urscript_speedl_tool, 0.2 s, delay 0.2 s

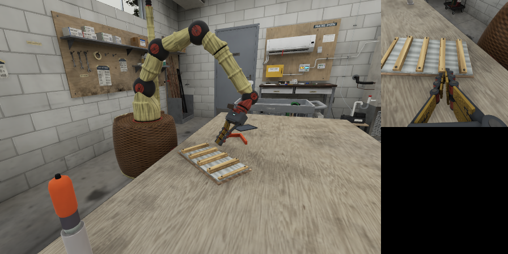R 139 331 805, -60 74 -32, -55 -9 83, 3. Base. Camera 1141, -1 29 96, 100 3 0

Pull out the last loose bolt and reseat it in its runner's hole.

speedl(in_tool([-0.046, -0.005, -0.008, 0.08, -0.58, 0.05]), a=5)
rq_move(247)
set_base([0.000, 0.000, 0.00])
